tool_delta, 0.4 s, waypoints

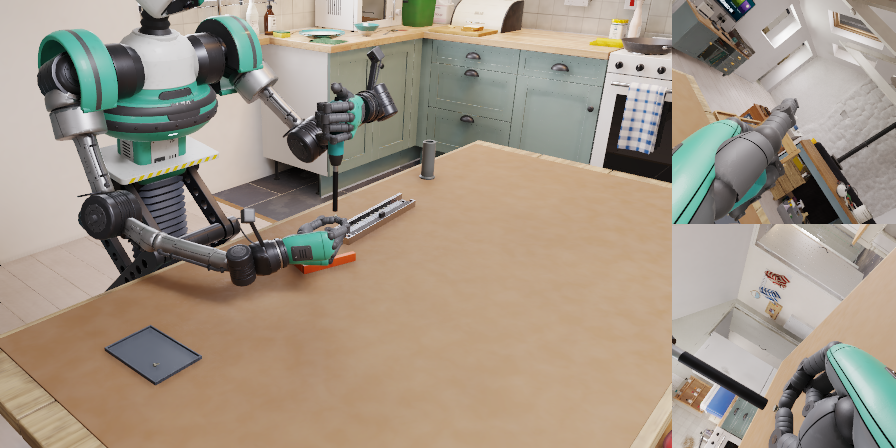R 10 514 1180, 50 -17 85, 85 -4 -52, 0, tips 18 40 106, 19 52 108, 7 45 63, -11 43 56, -22 42 51. L -54 284 1157, -95 -3 -31, -31 1 95, 0, tips 65 -96 79, 21 -45 80, 5 -43 81, -11 -36 77, -29 -50 77. Base. Camera 658, 0 41 91, 100 -1 0

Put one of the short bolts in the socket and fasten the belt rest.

R501499501490499498501t502516490i503485490m500499500r500500500l500500500 L500492501513499501500t500500500i500500497m500499497r500499496l500500500 B500500500
